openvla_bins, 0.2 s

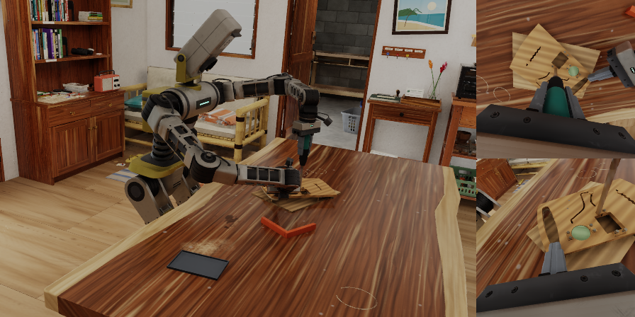R 147 127 1632, -13 29 95, 99 2 13, 0. L 254 -29 1673, -6 95 31, -75 16 -64, 32. Base. Camera 669, 6 -95 -31

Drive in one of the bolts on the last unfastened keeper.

128 128 128 128 128 128 0 128 124 125 128 128 128 0 128 128 128
